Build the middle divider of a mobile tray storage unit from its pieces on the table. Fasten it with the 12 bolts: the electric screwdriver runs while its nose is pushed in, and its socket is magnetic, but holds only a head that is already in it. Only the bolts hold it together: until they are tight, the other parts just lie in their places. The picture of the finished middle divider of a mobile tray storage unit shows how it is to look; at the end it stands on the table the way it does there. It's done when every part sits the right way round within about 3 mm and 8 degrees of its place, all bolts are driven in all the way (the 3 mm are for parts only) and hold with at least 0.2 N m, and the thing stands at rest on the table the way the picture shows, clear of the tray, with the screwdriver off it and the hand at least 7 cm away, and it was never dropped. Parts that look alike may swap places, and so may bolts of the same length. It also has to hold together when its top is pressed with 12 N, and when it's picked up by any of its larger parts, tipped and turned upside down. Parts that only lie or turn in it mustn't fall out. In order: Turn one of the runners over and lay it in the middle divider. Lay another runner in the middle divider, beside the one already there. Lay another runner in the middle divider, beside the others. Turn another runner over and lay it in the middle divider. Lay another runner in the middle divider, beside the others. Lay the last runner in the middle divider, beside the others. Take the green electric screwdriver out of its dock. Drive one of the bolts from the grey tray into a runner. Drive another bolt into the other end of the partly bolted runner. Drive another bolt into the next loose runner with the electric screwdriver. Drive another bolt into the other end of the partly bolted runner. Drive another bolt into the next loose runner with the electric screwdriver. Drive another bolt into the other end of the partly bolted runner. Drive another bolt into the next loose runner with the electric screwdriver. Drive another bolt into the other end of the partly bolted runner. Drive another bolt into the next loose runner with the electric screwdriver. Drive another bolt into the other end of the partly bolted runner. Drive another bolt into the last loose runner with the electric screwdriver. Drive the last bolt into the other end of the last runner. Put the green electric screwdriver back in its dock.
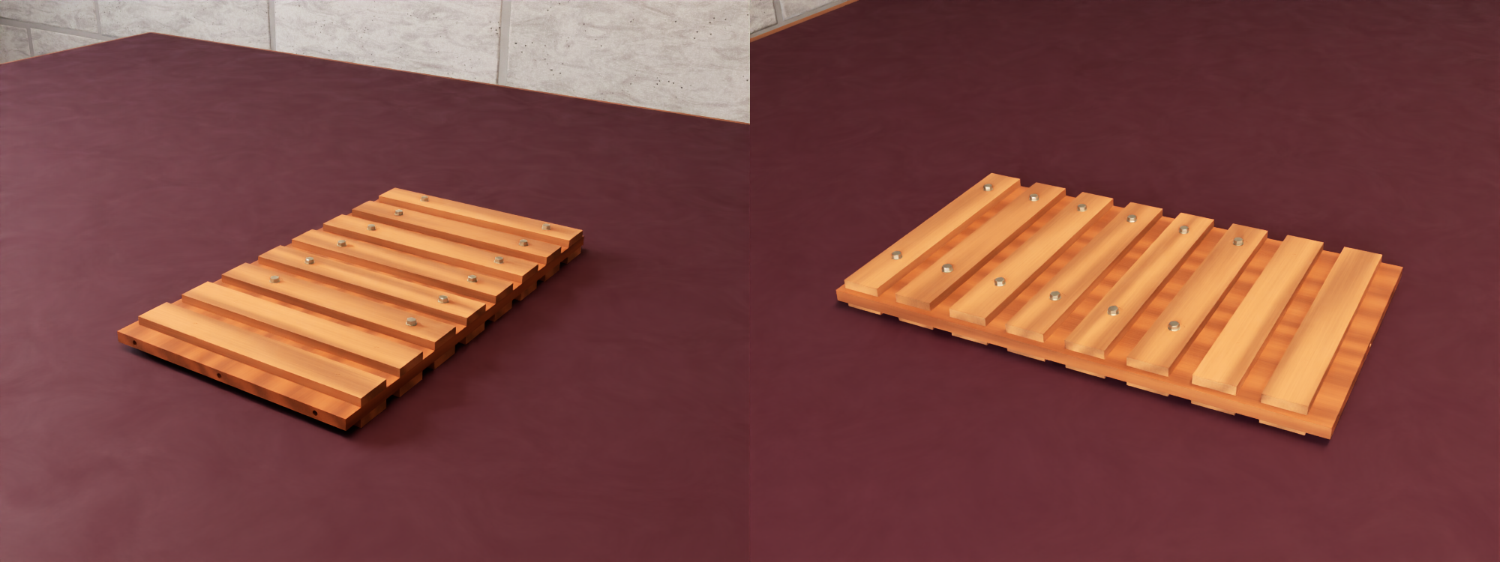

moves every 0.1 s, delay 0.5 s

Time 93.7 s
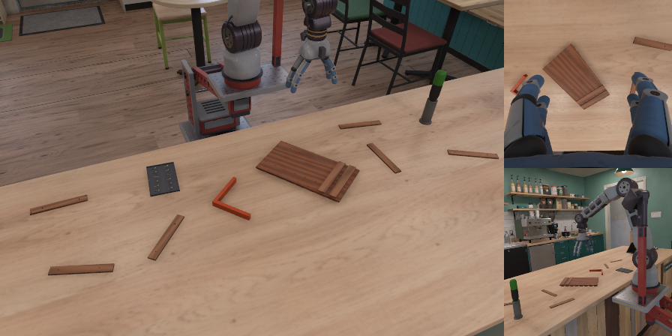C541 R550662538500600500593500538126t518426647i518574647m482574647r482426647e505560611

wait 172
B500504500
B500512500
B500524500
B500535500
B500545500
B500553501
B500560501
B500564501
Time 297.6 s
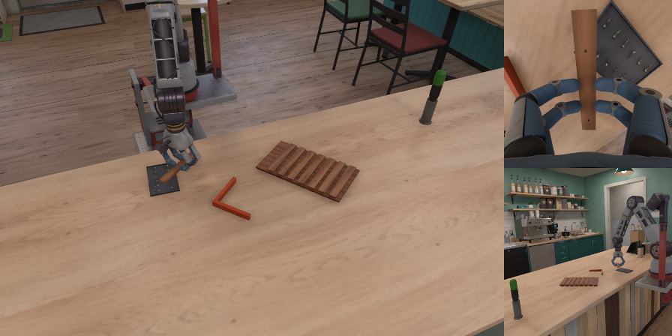C541 R447716498500600500415500553019t518482630i518517630m482517629r482482630e439574550

Ri501487493m501487494r501514492 B500561500
Ri501487493m501487494r501514492 B500556500
Ri501487493m501487494r501514492 B501551500
Rt500506497i501487493m501488494r501514492 B501546500
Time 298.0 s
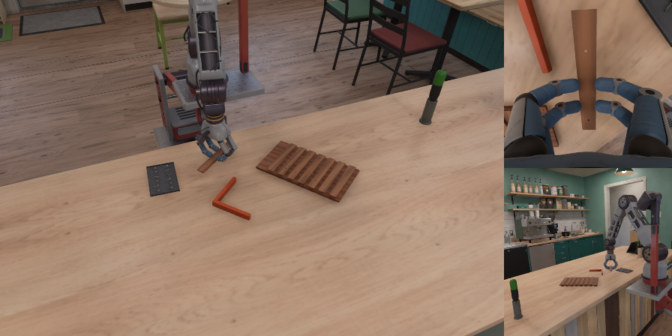C541 R475716510500600500415500553019t518482630i518517630m482517630r482482630e468574562

Ri501488493m501488494r501514492 B500541500
Ri501488493m501488494r501514492 B500534500
Ri501488493m501488494r501514492 B500527500
Ri501488493m501487494r501514492 B500520500
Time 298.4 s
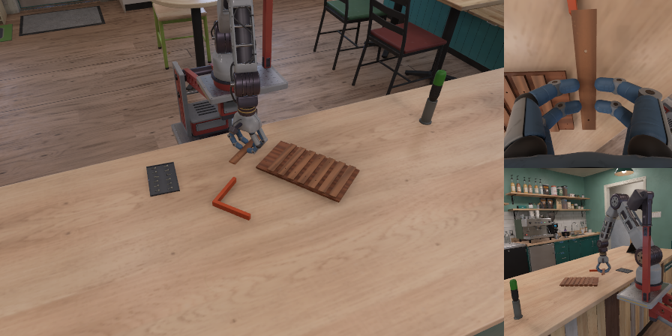C541 R499715520500600500415500553019t518482630i518517630m482517630r482482630e492574572

Ri501488493m501487494r501514492 B500513500
Ri501488493m501487494r501514492 B500506500
Ri501488493m501487494r501514492
Ri501488493m501487494r501514492
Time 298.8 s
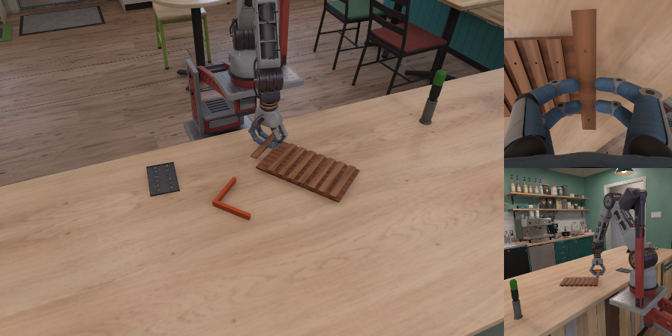C541 R516716526500600500415500553019t518482630i518517630m482517630r482482630e508574579

Ri501488493m501488494r501514492
Ri501488493m501488494r501514492
Ri501488493m501488494r501514492
Ri501488493m501487494r501514492
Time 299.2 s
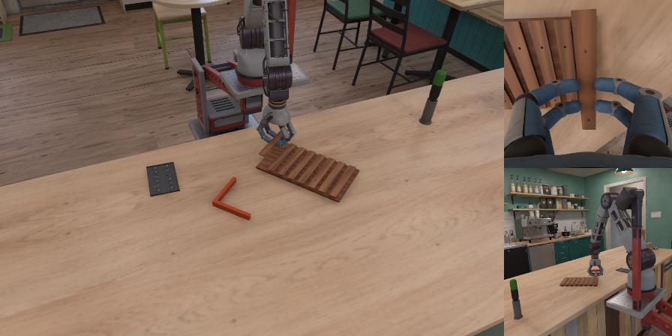C541 R522716529500600500415500553019t518482630i518517630m482517630r482482630e514574581

Ri501488493m501487494r501514492
Ri501488493m501488494r501514492
Ri501488493m501488494r501514492
Ri501488493m501488494r501514492
Ri501488493m501487494r501514492
R500499500i501488493m501487494r501514492
R500498500i501488493m501487494r501514492
R500496500i501488493m501488494r501514492
R500494500i501488493r501514492
R500491500i501488493r501514492
R500487500i501488493r501514492
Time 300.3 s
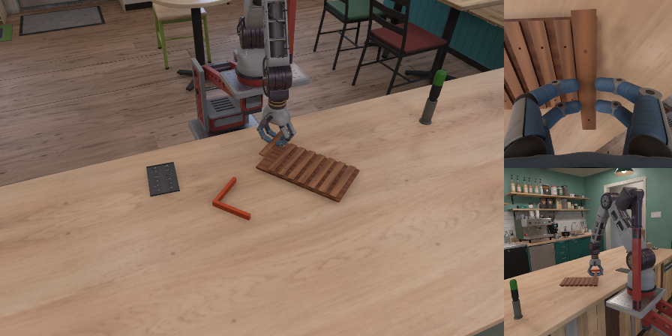C541 R522716529500600500415500553019t518482630i518517630m482517630r482482630e514574581

R500482500i501488493r501514492
R500479500i501488493r501514492
R500483499i501488493r501514492
R499491499i501488493r501514492
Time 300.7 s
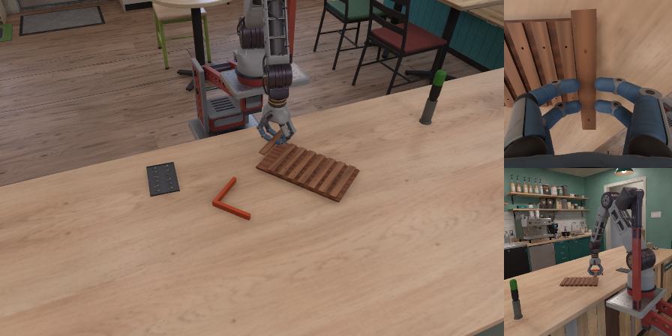C541 R522713529500600499415500553019t518482630i518517630m482517630r482482630e514574582

R499503499i501488493r501514492
R498514500i501488493r501514492
R499524500
R499531500
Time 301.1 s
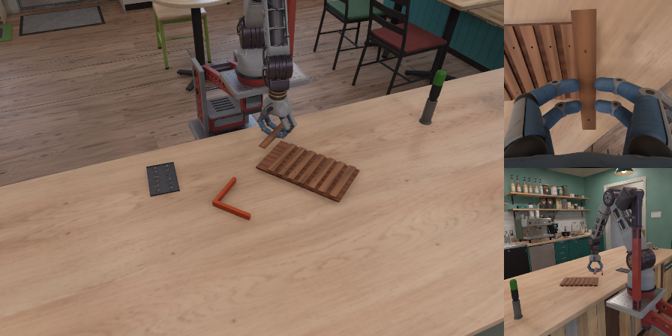C541 R522706529500600499415501553019t518482630i518517630m482517630r482482630e513570587

R499532500
R499529500
R500522500
R500515500
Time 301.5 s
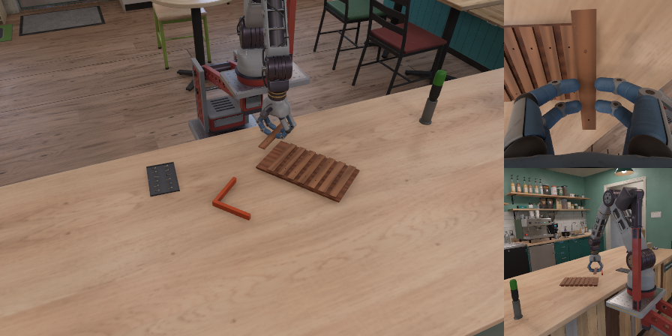C541 R521709528500600500415500553019t518482630i518517630m482517630r482482630e513571587

R500509500
R500506500
hold
hold
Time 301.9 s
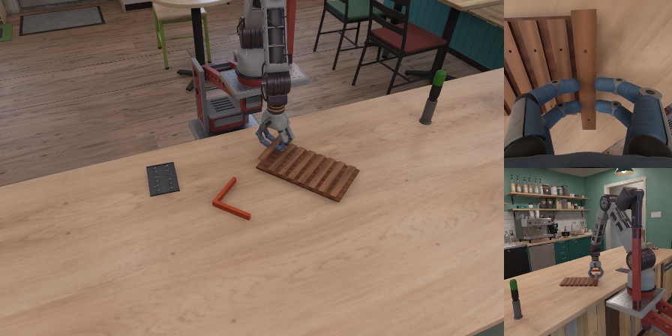C541 R521721528500600500415500553019t518482630i518517630m482517630r482482630e514577577

R500500500
hold
Rm500487493
hold
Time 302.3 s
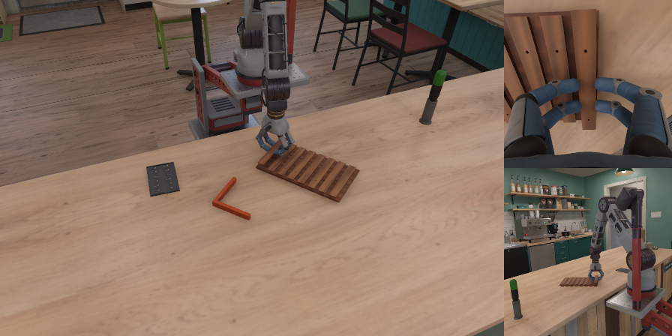C541 R521725528500600500415500553019t518482630i518517630m482517630r482482630e514580574

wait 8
R500501500
R500502500
R500503500500501500500
R500503500
R500503500
R500502500
R500502500
R500502500
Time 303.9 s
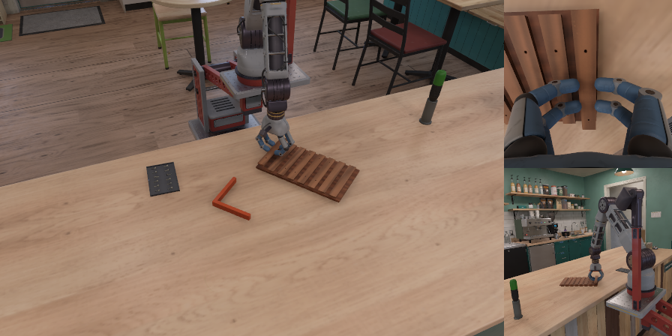C541 R521726528500600500416500554019t518482630i518517630m482517630r482482630e514580573

R500502500
R500502500
hold
R500502500
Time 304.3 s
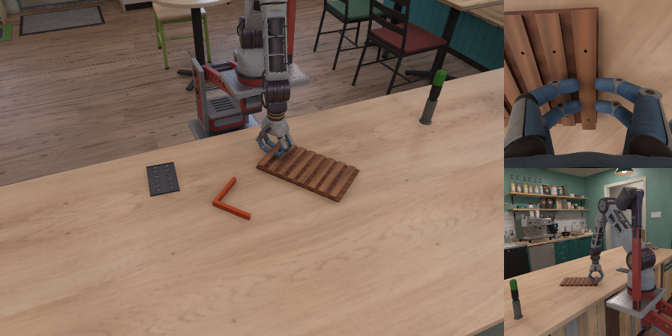C541 R521727528500600500416500554019t518482630i518517630m482517630r482482630e515581572

R500502500
R500502500
R500500500
hold
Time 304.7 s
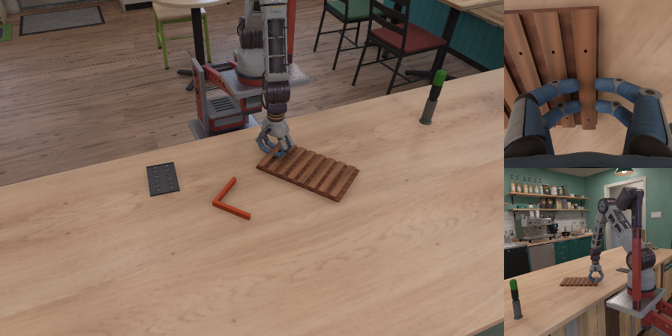C541 R521728528500600500416500554019t518482630i518517630m482517630r482482630e515581572

hold
hold
hold
hold
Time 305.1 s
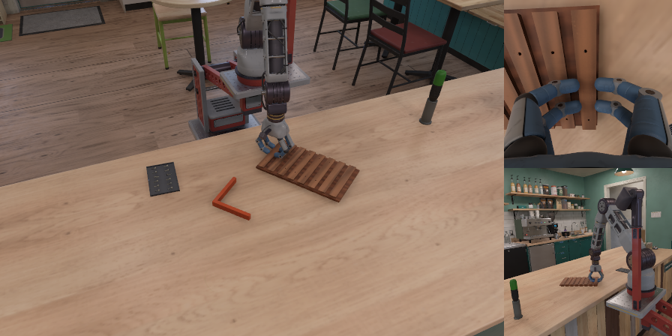C541 R521728528500600499416501554019t518482630i518517630m482517630r482482630e515582571

hold
Rt500504498i500493496m500492496r500509495
R500501500t500501500i500499500m500498500r500502500
Rt500499500i500499500m500499500r500501500
R500502499t501500500i500499500m500499500r500501500
R501501499t500499500i500499500r500500499
R501501500t500500501m500500499r500500501
Rr500500501
R500501501i500499499m500499499r500500501
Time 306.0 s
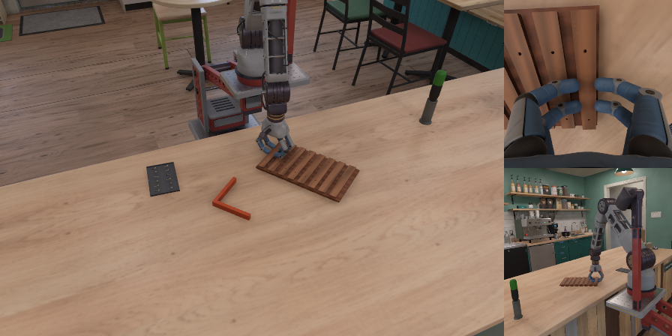C541 R521728528500600499416500554019t518482630i518517630m482517630r482482630e515582571

R500501502
hold
R499501501
R498501500r500500499
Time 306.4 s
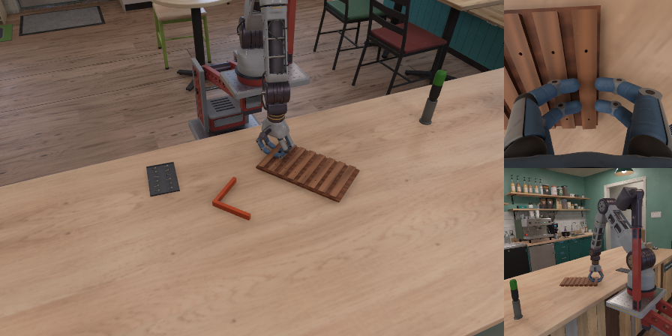C541 R521728528500600499416501554019t518482629i518517630m482517630r482482629e515582571

hold
R499501499t500500499
R500501499r500501500
R501501499m500499500
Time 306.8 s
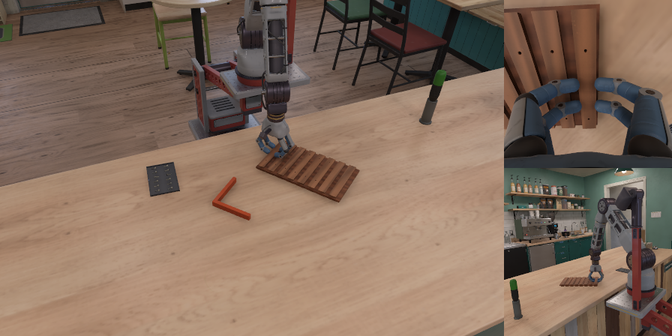C541 R521728528500600499416501554019t518482630i518517630m482517630r482482630e515581572

hold
R501501499t499501500r500501500
R501501500i500499500r500501500
hold
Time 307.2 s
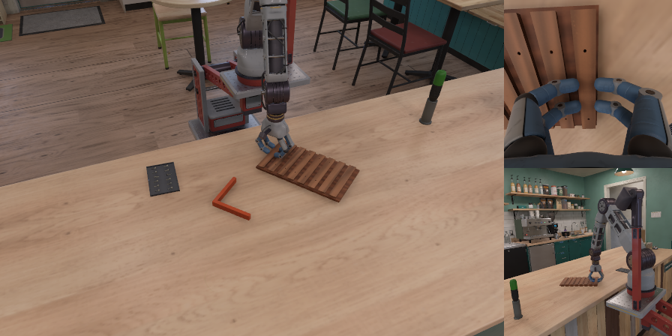C541 R521728528500600499416501554019t518481630i518516629m482517630r482482629e515581571

R500501501r500501500
hold
hold
hold
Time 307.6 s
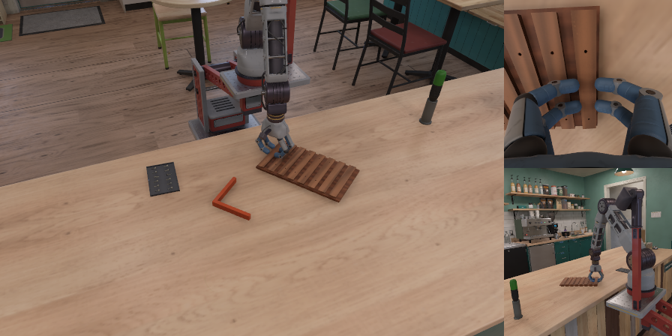C541 R521728528500600499416501554019t518482629i518517630m482517630r482482629e515582571

Rt501501500m500498499
hold
Ri500498499
R500500500
R500499500t500497500i500501499m500501499r500498500
hold
Ri500502500m500502500r500498500
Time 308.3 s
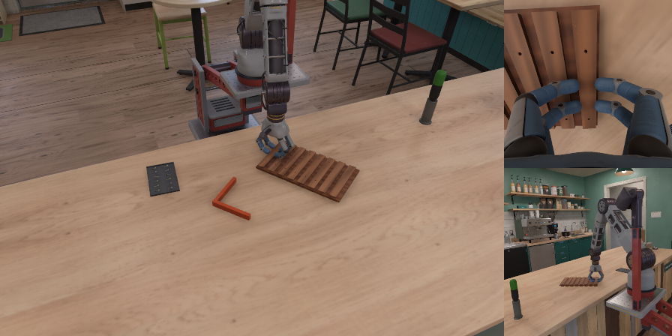C541 R521728528500600499416501554019t517482629i518517630m482517630r482482630e515582571

Rt500499501i500503501m500503501
R500499500r500499501
R500498500i500502501
R500496500
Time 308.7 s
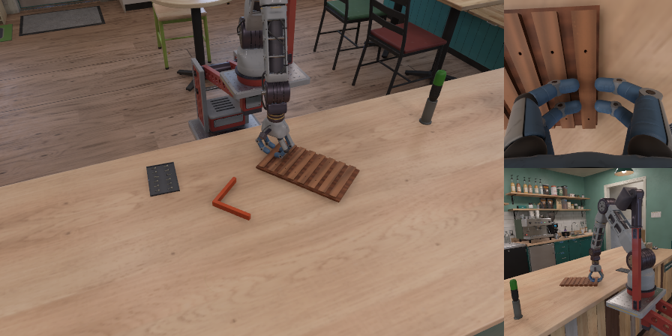C541 R521728528500600499416500554020t518481629i518517629m482517629r482482630e515581571

R500493500r500499500
R500491500
R500491500
R500492500
R500494500
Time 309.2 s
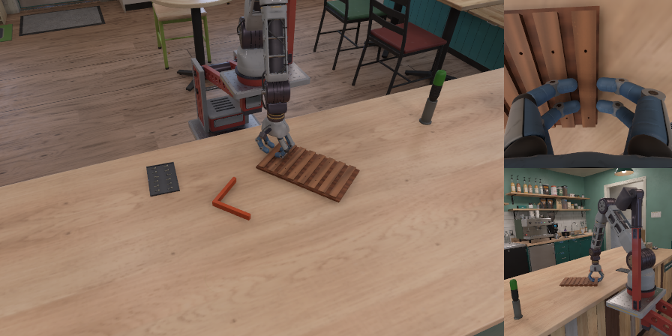C541 R521728528500600500416500554025t518479630i518520630m482520630r482480630e515581572

R500497500
R500499500
hold
hold
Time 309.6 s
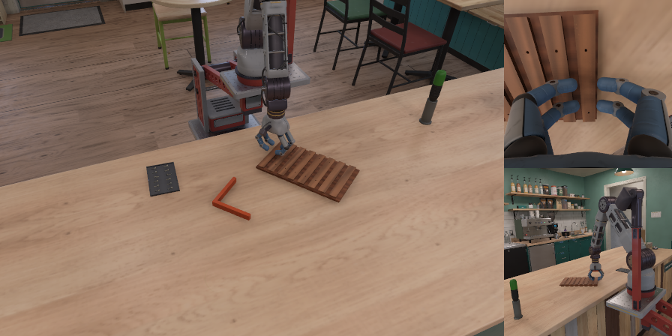C541 R521724528500600499416500554025t518479630i518520630m482520630r482479630e514579574

hold
hold
hold
hold
hold
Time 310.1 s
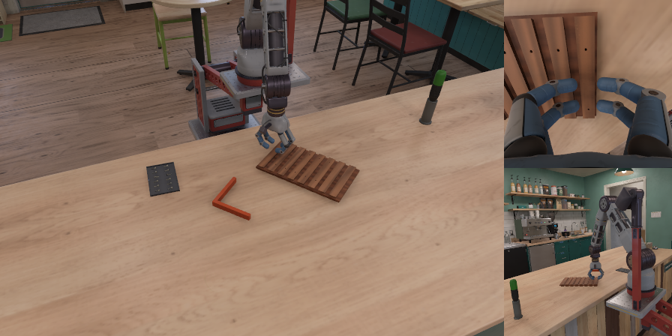C541 R521723528500600500416500554025t518479630i518520630m482520630r482479630e514578576

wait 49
R501498500t500498500i500503500m500503500r500498500
R503493501500498500500t500495500i500506500m500506500r500495500
R506486502500497500500t500492500i500509500m500509500r500491500
R510481504500496500500t500490502i500511502m500511502r500489502
R515476506500495500500t500490505i500510505m500510505r500490505
R522472508500493500500
R528469510500490500500
R534468512500488500500
R538468513500487500500
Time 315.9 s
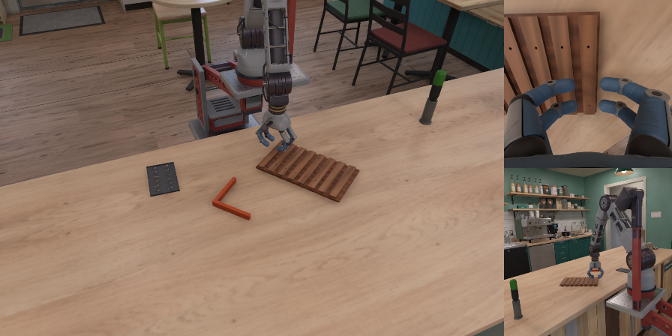C541 R522720529500600499415500552035t518474630i518525630m482525630r482475630e515576578

R540469514501486500500
R540470514501485500500
R540472514500483499500
R541473515500483499500
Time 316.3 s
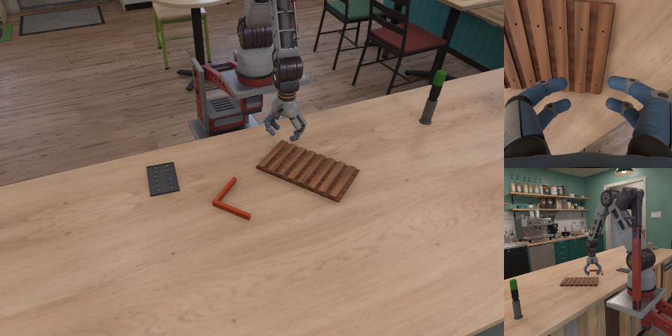C541 R531708532500600499410500543055t518464635i518535635m482535635r482465635e517570588

R542474514501482499500
R543475515501482500500
R542477515500482500500
R543479516500481500500
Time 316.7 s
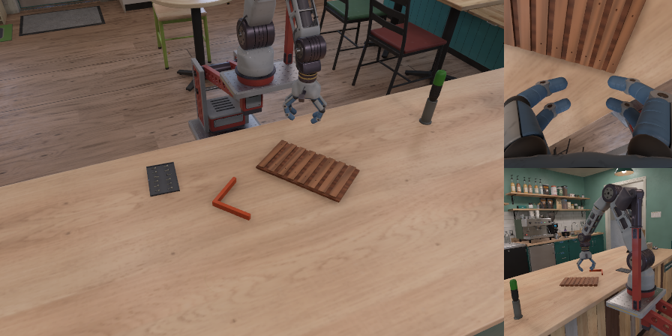C541 R548695538500600499403500524055t518464635i518535635m482535635r482465635e522565600

R543480515501481499500
R543481515501481499500
R543482515501481499500
R543483516500481500500
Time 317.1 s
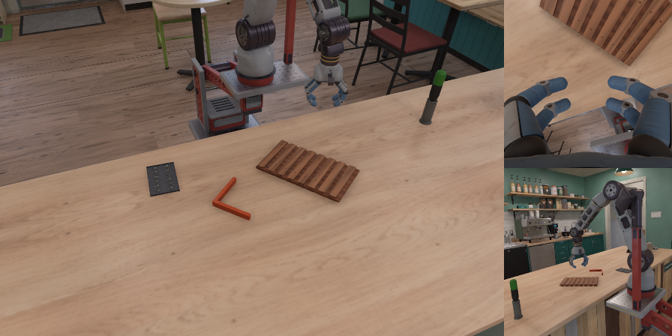C541 R565684544500600499400500497055t518464635i518535635m482535635r482465635e525563608

R544484516500482500500
R545485516500482499500
R545487515501481499500
R545487516501481500500
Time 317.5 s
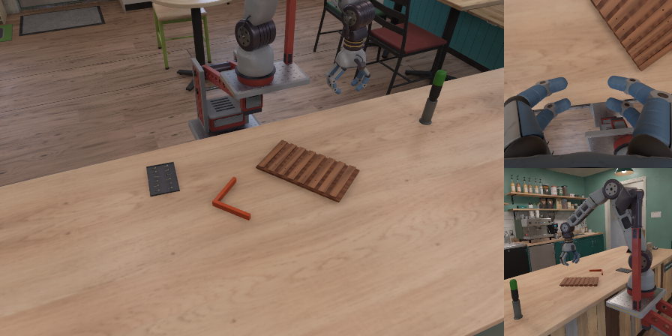C541 R584675551500600499405500470055t518464635i518535635m482535635r482465635e530563612

R547488516500481500500
R548489517500482499500
R548491517500482499500
R548492517500482500500
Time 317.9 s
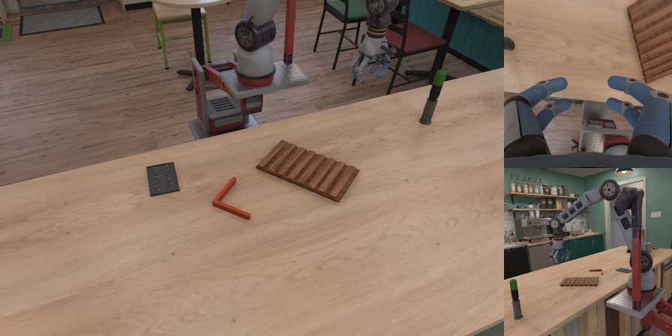C541 R603668558500600499416500445055t518464635i518535635m482535635r482465635e537565613

R549494518500483500500
R549495518501484499500
R549497518501484499500
R549499517500485500500
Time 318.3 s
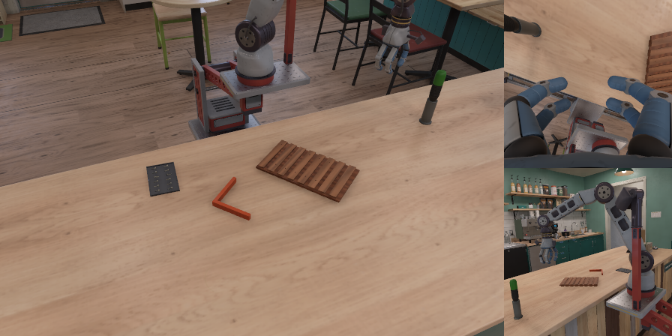C541 R622662565500600500435500424055t518464635i518535635m482535635r482465635e547569613

R549501518500487500500
R547502517500488499500
R541505515500490499500
R534507512500492499500
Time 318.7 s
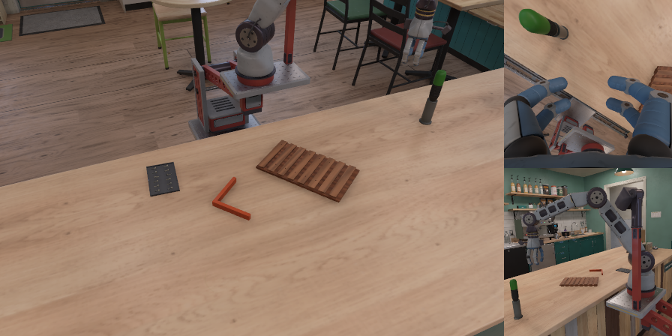C541 R643659573500600500456500410055t518464635i518535635m482535635r482465635e560576613

R526508508500494500500
R519508506500496500500
R513508504500497499500
R510507503500498499500
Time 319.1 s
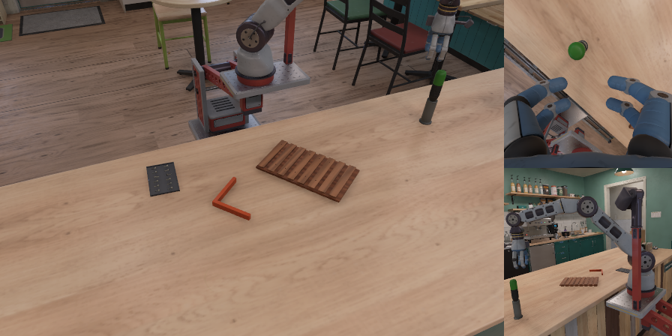C541 R664659580500600500475500403055t518464635i518535635m482535635r482465635e575588613

R505505502
hold
hold
hold
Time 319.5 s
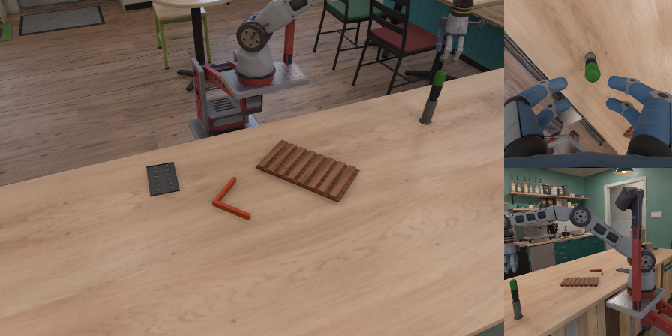C541 R676663584500600500485500401055t518464635i518535635m482535635r482465635e586599613

hold
Rt500499501i500501501m500501501r500499501
Rt500492506i500508506m500508506r500492506
Rt500481510i500521511m500521511r500479511
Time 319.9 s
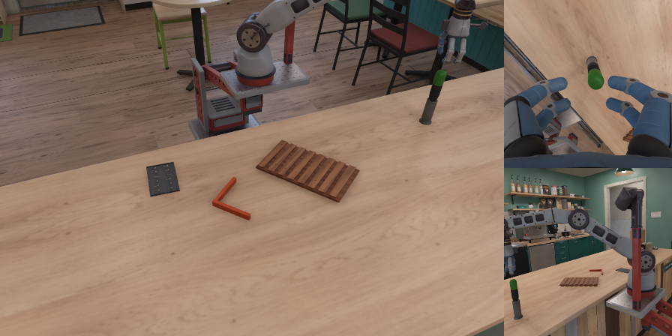C541 R678664585501600500487500401055t518464635i518535635m482535635r482465635e587601614

Rt500470510i500530511m500530511r500470511
Rt501474506i500526506m500526506r500474506
Rt501484502i500518501m500517501r500482501
Rt500491499i500509499m500509499r500491499
Rr500496499
Rt500497499
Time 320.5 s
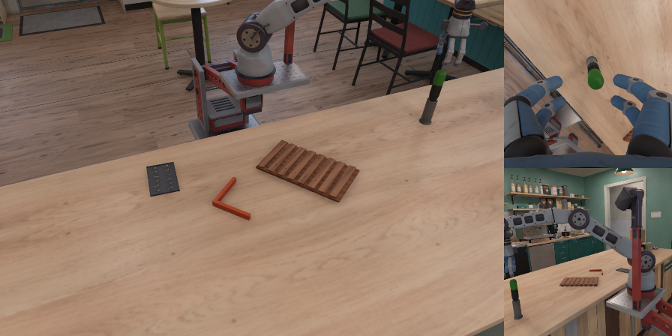C541 R678664585501600500487500401082t518451644i518550644m482550644r482450644e587601614

hold
hold
hold
hold
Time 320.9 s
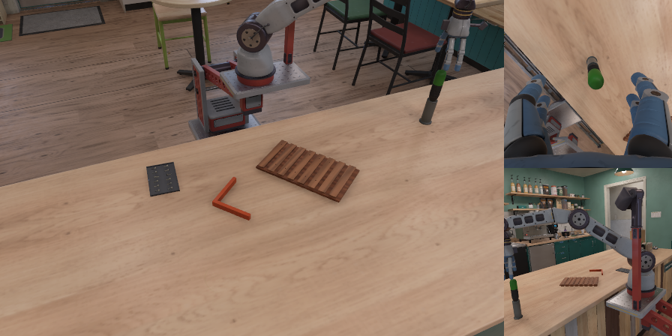C541 R678664585501600500487500401126t518428647i518573647m482573646r482426647e587601614

R500501500
R499506498
R497513496t500503500i500497500m500497500r500503500
R495519495t500507500i500494500m500493500r500506500
R495522495t500510500i500491500m500490500r500509500
R496525495t500511500i500490500m500490500r500510500
R496527496t500509500i500489500m500490500r500510500
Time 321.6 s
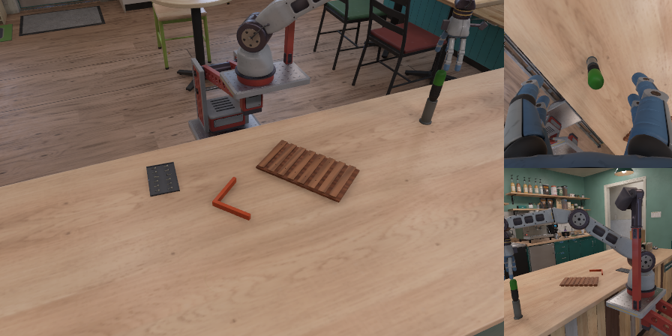C541 R678665585501600500487500401126t519426646i518574647m482574646r482426647e587601614

R496527497t500507500i500489500m500489500r500510500
R496526497t500505500i500489500m500489500r500511500
R498527498t500505500i500489500m500488500r500511500
R499526498t500506500i500489500m500489500r500511500
